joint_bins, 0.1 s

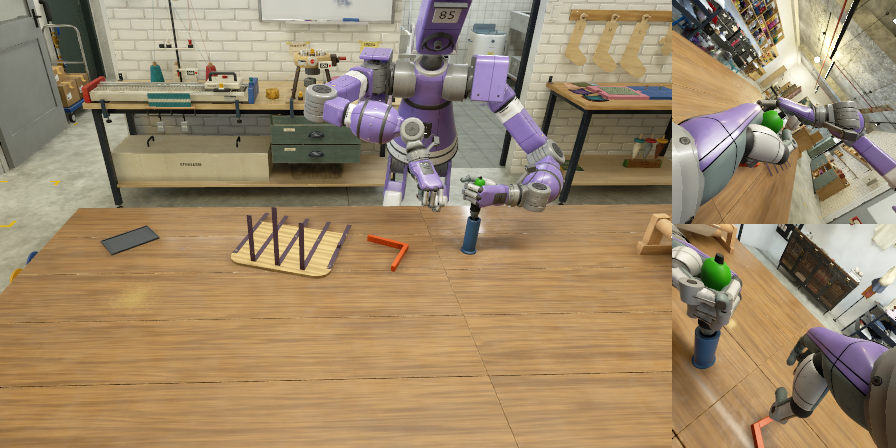R joints 115 28 -99 111 52 -61 62, 501 32 919, 0 0 -100, 85 53 0, 24, tips 16 19 106, 16 74 107, 7 43 75, -10 40 66. L joints 37 46 -20 98 140 -62 -2, 411 116 967, -47 -88 2, -88 47 -4, 0, tips 35 -65 102, 20 -39 66, 5 -38 66, -10 -36 59. Torso joints 414. Base. Camera 1706 -23 1547, -85 -15 -50, -18 98 2

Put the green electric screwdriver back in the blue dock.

128 128 128 128 128 128 128 64 128 128 128 128 128 128 128 128 128 128 128 128 128 127 128 127 128 127 127 0 128 128 128 128 128 128 129 128 129 128 128 128 128 128 128 128
